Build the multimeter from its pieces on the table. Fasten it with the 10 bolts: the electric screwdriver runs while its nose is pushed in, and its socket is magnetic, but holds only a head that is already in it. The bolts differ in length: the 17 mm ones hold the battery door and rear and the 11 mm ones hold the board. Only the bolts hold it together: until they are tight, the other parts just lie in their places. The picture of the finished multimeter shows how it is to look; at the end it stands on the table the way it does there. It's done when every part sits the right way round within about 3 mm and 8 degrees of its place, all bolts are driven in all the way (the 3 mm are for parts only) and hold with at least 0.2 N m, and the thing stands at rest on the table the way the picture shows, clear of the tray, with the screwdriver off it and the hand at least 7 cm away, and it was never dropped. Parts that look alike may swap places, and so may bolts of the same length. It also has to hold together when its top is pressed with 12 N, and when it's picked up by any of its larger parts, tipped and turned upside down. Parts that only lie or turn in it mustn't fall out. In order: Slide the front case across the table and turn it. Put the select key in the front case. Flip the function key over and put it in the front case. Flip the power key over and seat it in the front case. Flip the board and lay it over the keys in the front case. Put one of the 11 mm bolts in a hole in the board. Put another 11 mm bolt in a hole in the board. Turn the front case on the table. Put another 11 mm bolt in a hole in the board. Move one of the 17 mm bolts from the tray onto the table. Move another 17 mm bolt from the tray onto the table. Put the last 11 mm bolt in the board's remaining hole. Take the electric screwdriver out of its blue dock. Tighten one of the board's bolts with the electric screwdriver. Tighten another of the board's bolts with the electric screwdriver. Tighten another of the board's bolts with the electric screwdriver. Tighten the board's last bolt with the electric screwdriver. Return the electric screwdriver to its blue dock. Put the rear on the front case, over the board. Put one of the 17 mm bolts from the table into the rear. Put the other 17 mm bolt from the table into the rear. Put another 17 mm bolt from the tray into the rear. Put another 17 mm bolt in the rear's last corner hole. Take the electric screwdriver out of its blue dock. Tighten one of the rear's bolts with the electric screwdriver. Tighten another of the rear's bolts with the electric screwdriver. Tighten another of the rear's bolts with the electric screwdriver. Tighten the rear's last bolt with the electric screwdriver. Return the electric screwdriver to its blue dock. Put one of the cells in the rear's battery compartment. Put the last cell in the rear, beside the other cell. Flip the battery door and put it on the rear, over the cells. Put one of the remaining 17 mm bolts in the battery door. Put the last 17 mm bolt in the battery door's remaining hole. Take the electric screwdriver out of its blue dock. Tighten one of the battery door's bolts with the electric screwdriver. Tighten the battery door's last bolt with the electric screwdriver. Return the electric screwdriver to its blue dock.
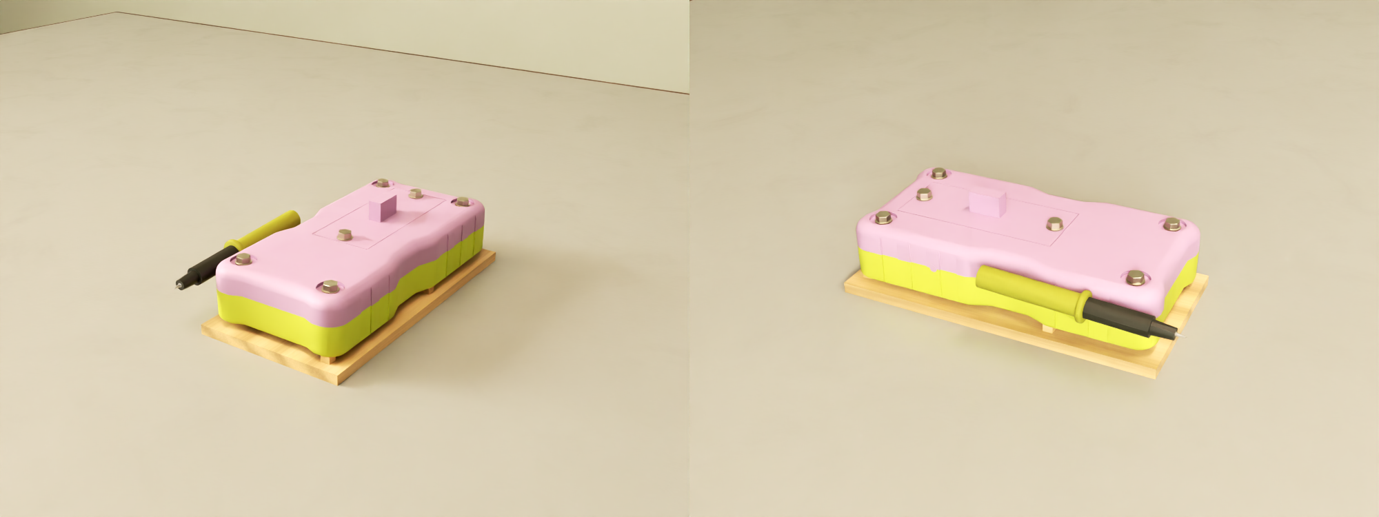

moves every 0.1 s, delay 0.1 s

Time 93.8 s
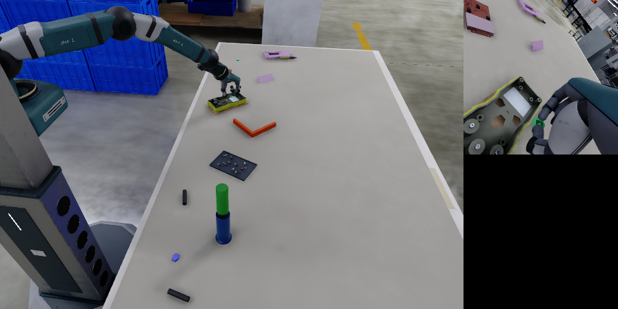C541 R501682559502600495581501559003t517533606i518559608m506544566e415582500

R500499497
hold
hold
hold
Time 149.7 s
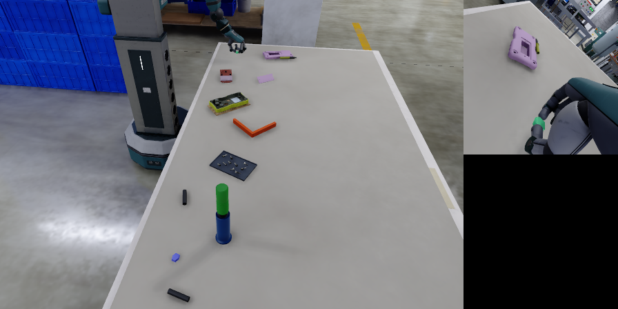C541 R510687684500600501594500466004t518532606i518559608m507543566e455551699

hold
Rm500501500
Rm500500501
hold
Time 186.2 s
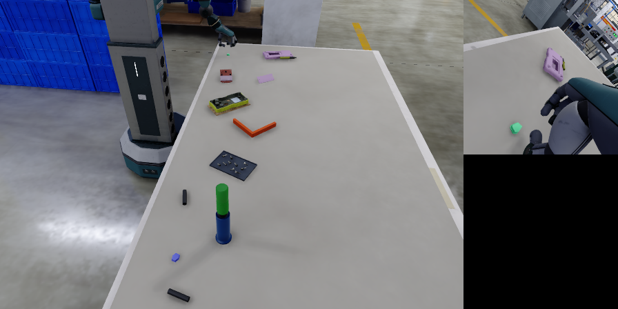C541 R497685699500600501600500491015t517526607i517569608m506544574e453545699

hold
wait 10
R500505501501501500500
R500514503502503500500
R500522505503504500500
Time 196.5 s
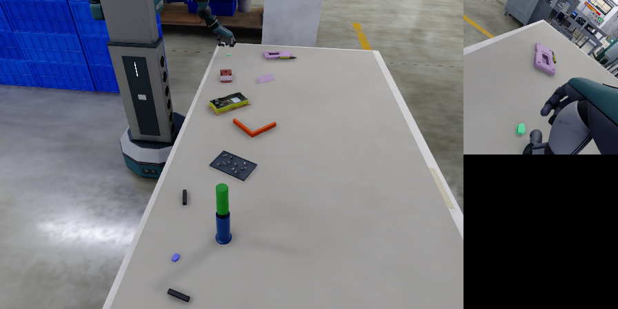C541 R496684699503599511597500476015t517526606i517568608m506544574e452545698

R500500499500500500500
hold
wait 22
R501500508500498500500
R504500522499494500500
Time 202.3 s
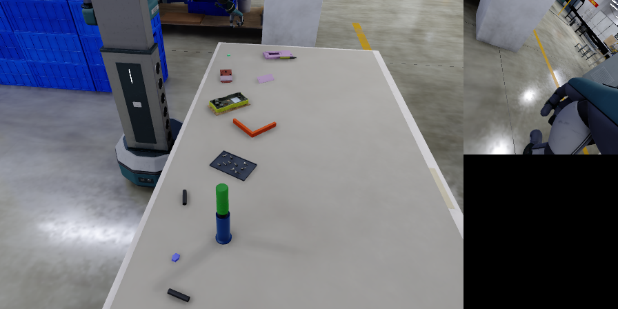C541 R511684776501600499582500557015t517526606i517568608m506544574e444562730

B431500500
B429500500
B428500500
B429500500
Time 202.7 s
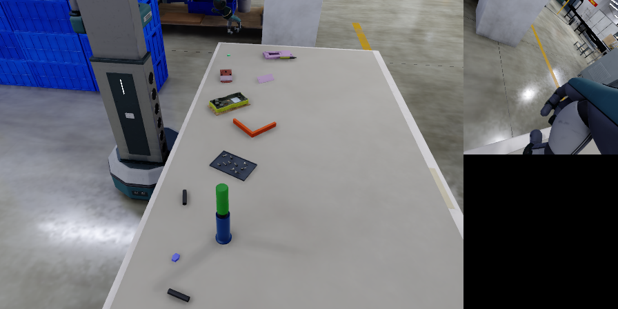C541 R507684748501600499582500557015t517526606i517568608m506544574e440562702

B431500500
B434500500
B439500501
B446500501
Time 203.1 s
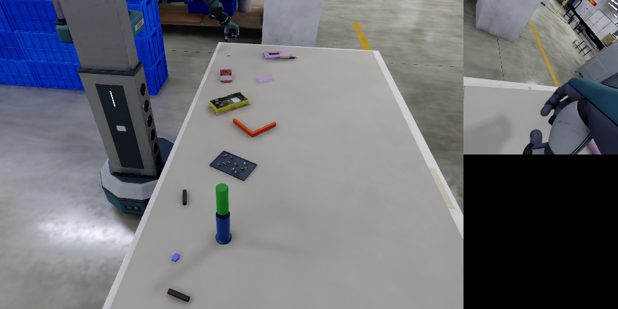C541 R503684720501600499582500557015t517526606i517568608m506544574e436562674

B454500500
R500501501 B463500500
B473500500
B483500500
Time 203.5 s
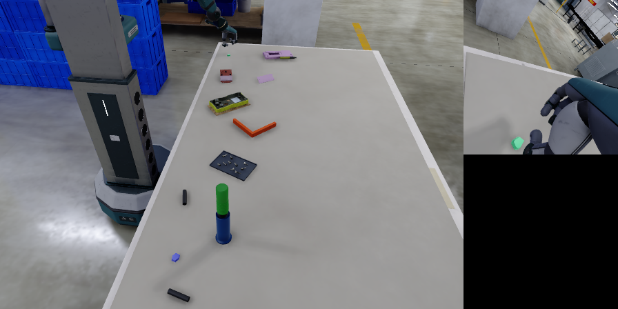C541 R500684703501600499582500557015t517526606i517568608m506544574e433562654

B492500500
hold
hold
hold
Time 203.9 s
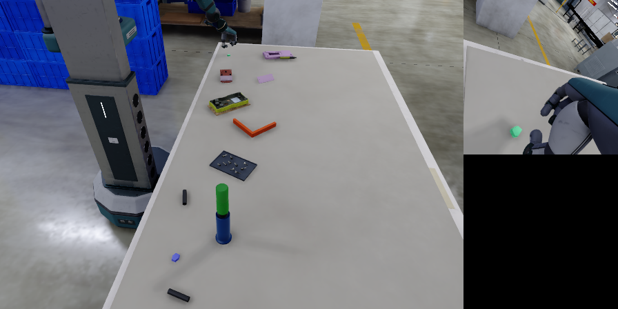C541 R500684699501600499582500557015t517526606i517568608m506544574e432562650

hold
hold
hold
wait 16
R499504500
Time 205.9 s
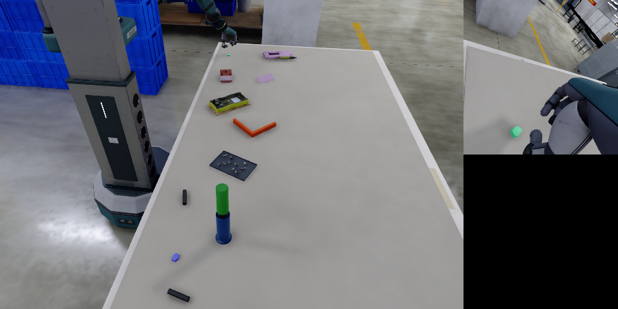C541 R500684699501600499582500557015t517526606i517568608m506544574e432562650

R498514501
R497523501
R497528501501501500500
R497527501
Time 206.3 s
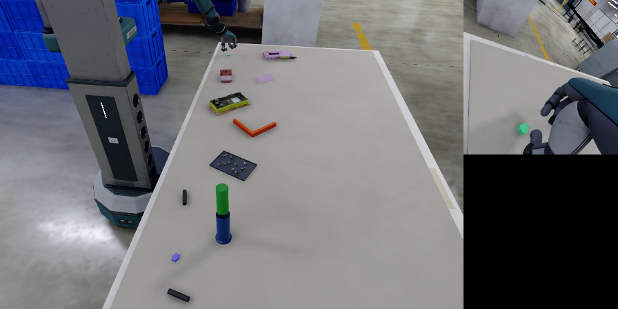C541 R499689699500600499582500557015t517526606i517568608m506544574e433566651

R498521501
R499514500500500500500
hold
hold
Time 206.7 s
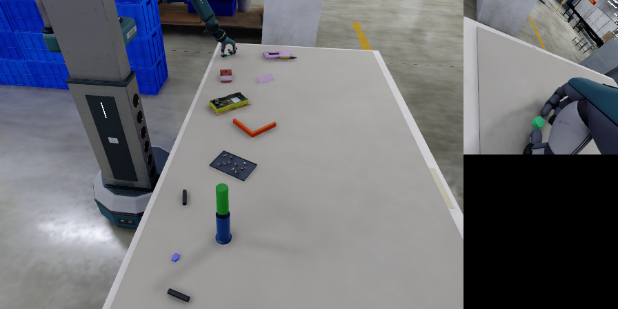C541 R498698700500600500583500556015t517526606i517568608m506544574e435573652

Rt501504500i501495500
hold
Ri501495500
Rt500502500i500495500
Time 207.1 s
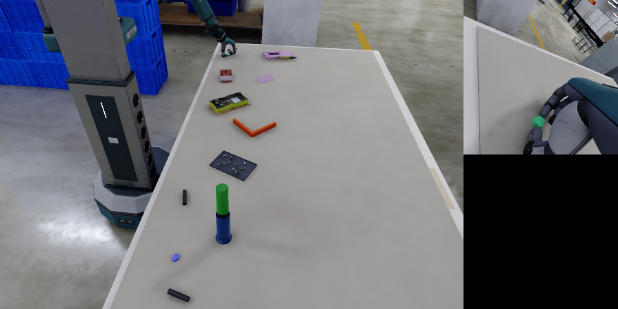C541 R498698700500600500583500556011t517529607i518565608m506544574e435573652

Rt500502500i500495500
Rt500502500i500495500
Rt500502500i500499500
Rt500502498i500497498m500500499
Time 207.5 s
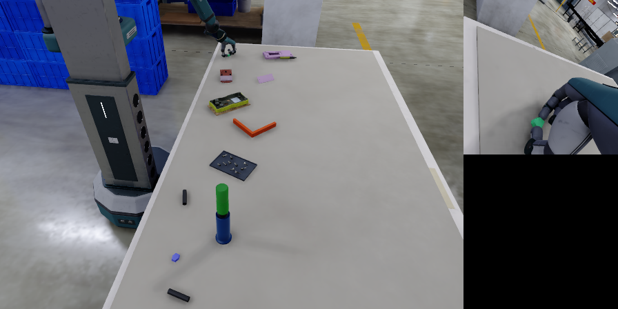C541 R498698700500600500583500556006t518531607i518560608m506544574e435573652

Rt500505497i501494497m500500497
Rt501507496i502492496
Rm500500497
Rt500508496i502490495m500500497
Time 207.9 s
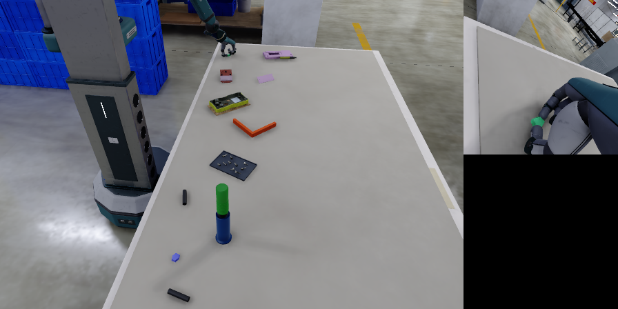C541 R498698699500600500583500556005t518532606i518560608m506544572e435573652

Rm500500497
Rm500500497
Rm500500497
Rm500500497
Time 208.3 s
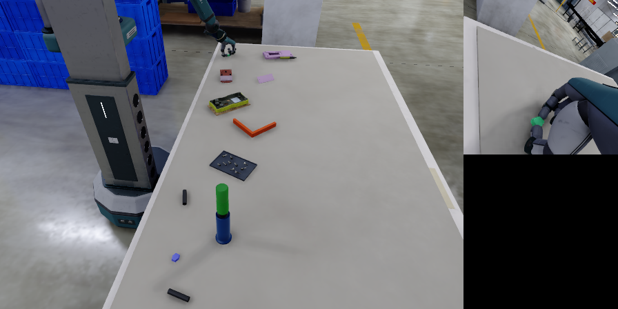C541 R498698699500600500583500556005t519532607i519560608m506544568e435573652

Rm500500497
Rm500500497
Rm500501498
Rm500501498
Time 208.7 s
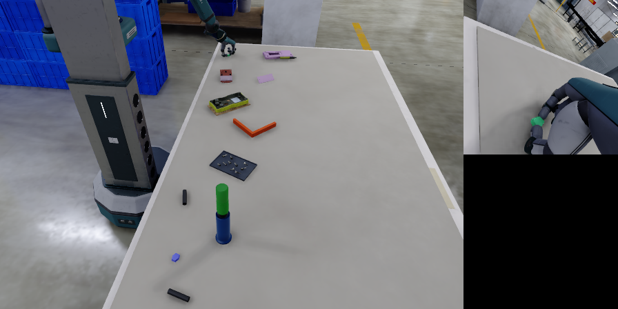C541 R498698699500600500583500556005t519532607i519560608m506544564e435573652

Rt499507497i501491496
R500496500499499500500t499506497i501492496
R500491500498497499500t499505498i501493497
R500490501497493497500t499504498i501494497
R499492501494489495500t499503498
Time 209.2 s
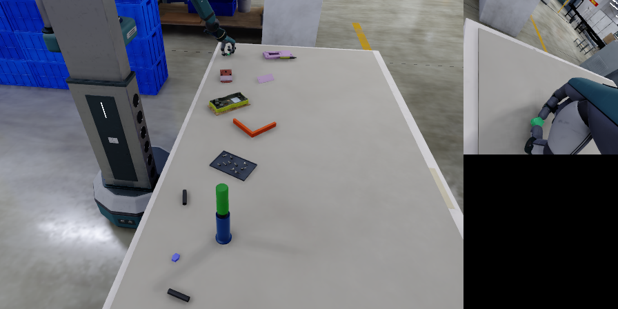C541 R498696699501600498581500559006t518532607i518560608m506545562e434572652

R498495501493486493500i501495498
R498497502492485493500m500500501
R497498502493485492500t499502498
R497497502493485491500m500500502
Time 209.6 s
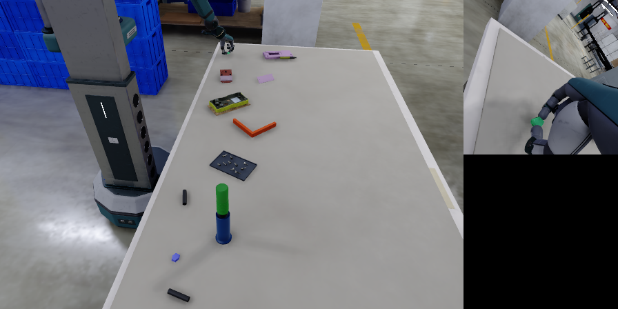C541 R498694699510599490570500572006t518532607i518560609m506545563e433570652

R496498501494486490500
R497499501494486490500
R497499501494486489500m500500501
R496499501494486489500
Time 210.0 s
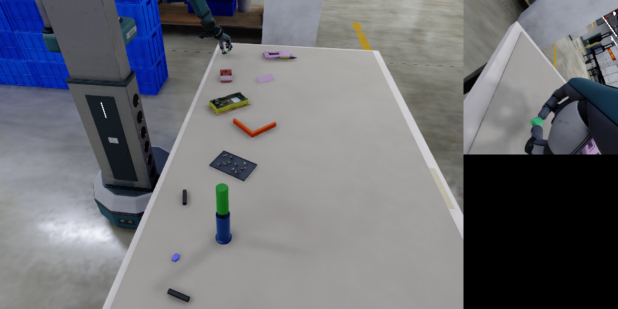C541 R497693700527595485553499585006t518532607i518560609m506545564e432569653

R496499501494487489500
R496500501494487488500
R496500501496488487500t499502499m500499501
R495501500496489486500
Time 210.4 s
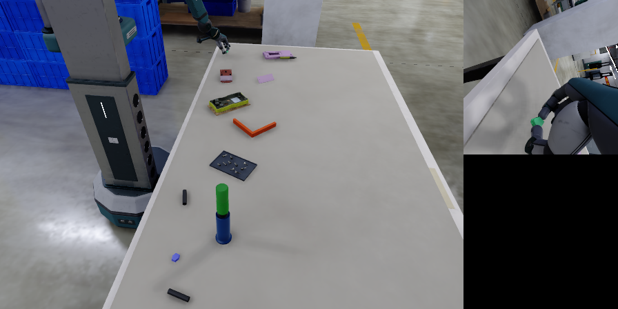C541 R497693700548586484533499594006t518532607i518560609m506545565e431568655

R495501500497489486500
R495501500496489485500
R495500501497490485500
R496501501497491484500
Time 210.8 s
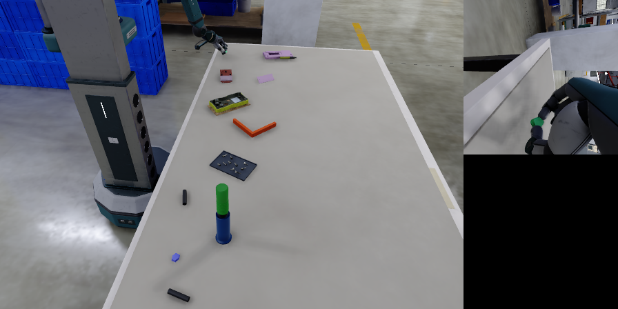C541 R495692701566574488518499598005t518532607i518560609m506544566e431570656

R496502500498492483500
R497501500499492483500
R497501500499493483500
R498501499499494482500
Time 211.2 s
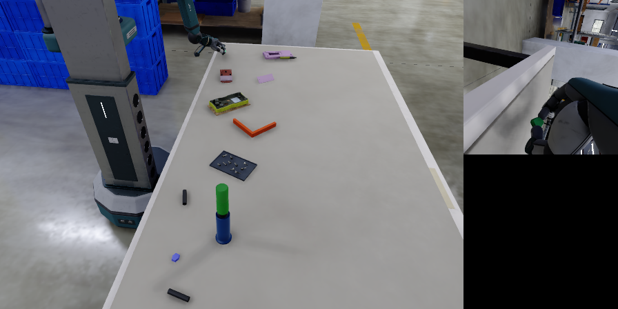C541 R494692701583556495506499600005t518532607i518560609m506544566e431575658

R498502499499495482500
R498502500500495482500t500503499
R499503500501496481500t501502499i500498500
R499503500501497481500t501502499
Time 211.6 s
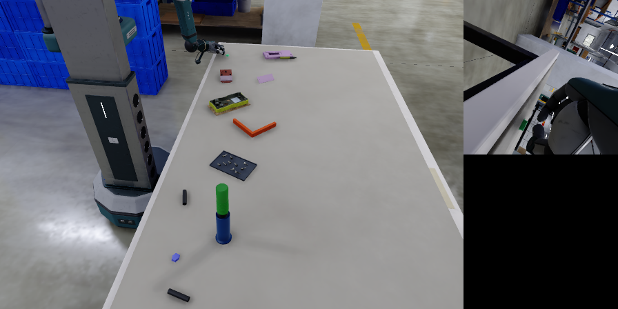C541 R494692701593536501499500600001t517534606i519556606m506544566e431583659

R500499500499501507500
Rt500502500i500498500
hold
hold
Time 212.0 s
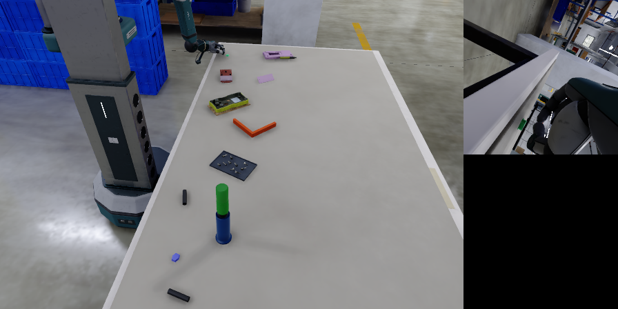C541 R494692701594535501499500600000t518536605i519554607m506544566e431583659

Rt500502500i500498500
hold
Rt500498500i500503500m500500502
Rt499490502i498513501m500501504
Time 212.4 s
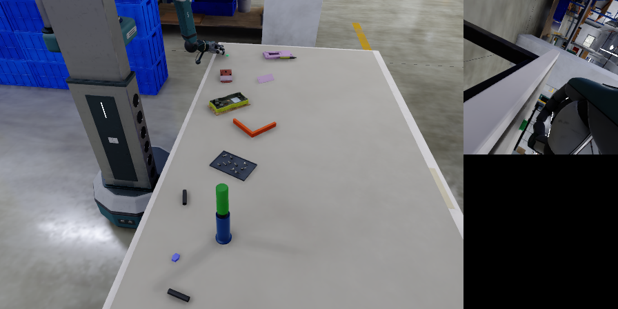C541 R494692701594535501499500600000t518538605i519552607m506544566e431583659

Rt499487500i498519500m500500504
Rt499488501i498515500
Rt499491501i499508500m500499505
Rt499496500m500500504
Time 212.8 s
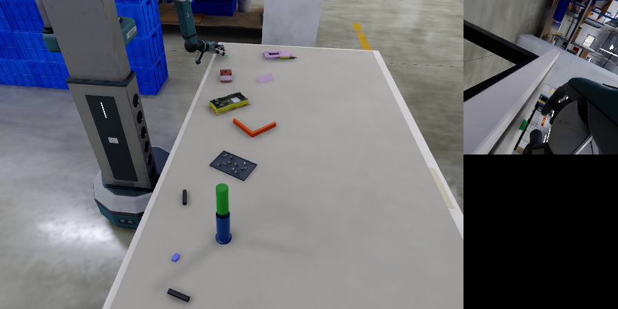C541 R494692701594535501499500600018t517524606i517571607m506544570e431583659

Rt500498500
R500499500501500501500
R500492500502501503500
R500485499503502506500
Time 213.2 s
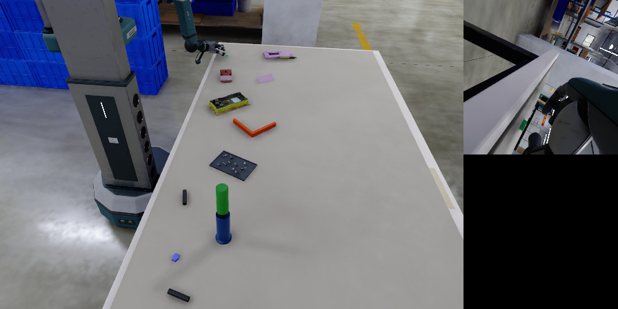C541 R494692701593536501499500600021t517522607i517572608m506544574e431583659

R501486499505504510500
R502492498507506514500t500501500
R502496498508507516500i500499500
R501496499509508517500
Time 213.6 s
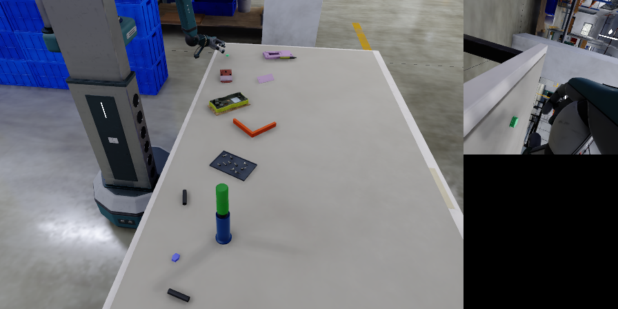C541 R494687701586550499507492599021t517522607i517572608m506544574e431575658

R501496499509508516500t500503499i500497499m500500499
R502496499508509516500t500500499i500499500m500500501
R502496499508509516500t500501500
R501497499508509516500t500499500m500500501
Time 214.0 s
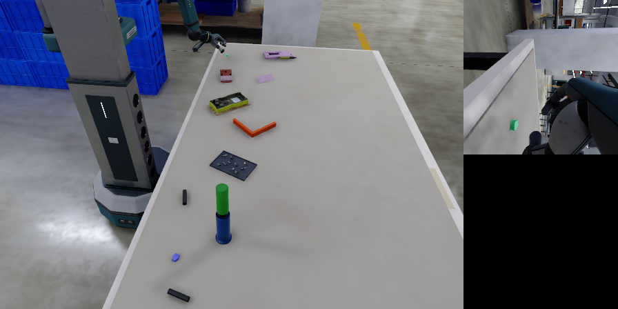C541 R494687700572569496522483596019t517523606i517570607m506544574e430570656

R501497498507510515500t500500501
R502497498507510515500
R503496498507511515500t500502499i500498499m500500499
R502497498507511515500t500500499i500499500
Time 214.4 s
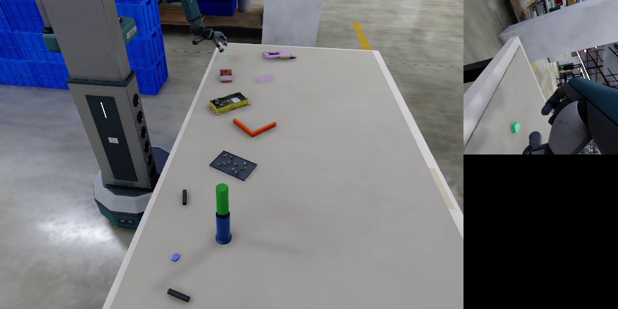C541 R494686699555584496539479590019t517523607i517570608m506544575e430565654

R502497499507511514500t500501500
R502497499507512514500t500499501
R502497498507512514500t500502500i500498500
R502497498507512514500t501504499i501496499m500500497
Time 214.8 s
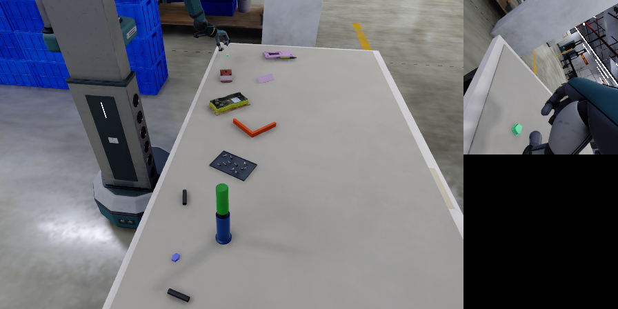C541 R494685699536593498558480579018t517524606i517569607m506544574e430562653

R502498498506513513500t501506498i501495498
R502498498506513513500t500499500i500501500m500500501
R502498497506513513500t500498501
R502498497506514513500t500498501
